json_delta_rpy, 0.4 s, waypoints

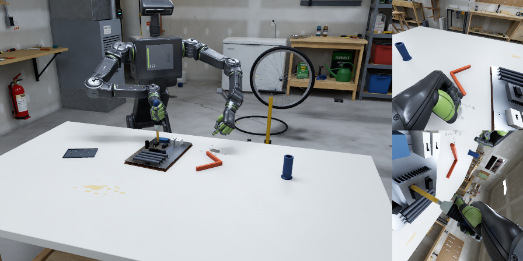R 562 -203 940, 60 -74 -30, 75 65 -10, 0, tips 64 97 77, 21 32 75, 5 29 64, -11 29 66, -27 38 70. L 638 96 858, -17 -61 -77, -98 15 10, 0, tips 21 -44 80, 17 -47 124, 6 -44 74, -10 -40 66, -22 -38 60. Base. Camera 2035 -610 1476, -86 37 -36, 40 92 0

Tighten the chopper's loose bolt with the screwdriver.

{"right": {"position": {"x": -0.5, "y": -0.6, "z": -3.3}, "rotation": {"roll": -0.7, "pitch": -0.3, "yaw": 0.0}, "grip": 0.01, "thumb": {"thumb_x": -0.1, "thumb_y": -1.6, "thumb_z": 2.5}, "index": {"index_x": 0.4, "index_y": 0.4, "index_z": -4.1}, "middle": {"middle_x": 0.1, "middle_y": 2.1, "middle_z": -4.7}, "ring": {"ring_x": 0.0, "ring_y": 2.8, "ring_z": -4.4}, "little": {"little_x": -0.1, "little_y": 0.9, "little_z": -2.1}}, "left": {"position": {"x": 0.5, "y": 0.6, "z": -0.5}, "rotation": {"roll": 0.0, "pitch": 0.1, "yaw": 0.0}, "thumb": {"thumb_x": 0.1, "thumb_y": 0.0, "thumb_z": -0.1}, "index": {"index_x": -0.5, "index_y": 0.1, "index_z": -0.1}, "middle": {"middle_x": 0.0, "middle_y": 0.1, "middle_z": 0.6}, "ring": {"ring_x": 0.0, "ring_y": 0.0, "ring_z": -0.1}, "little": {"little_x": 0.0, "little_y": 0.1, "little_z": 0.0}}, "base": {"forward": -0.2, "left": 0.0, "turn_left": 0.0}}
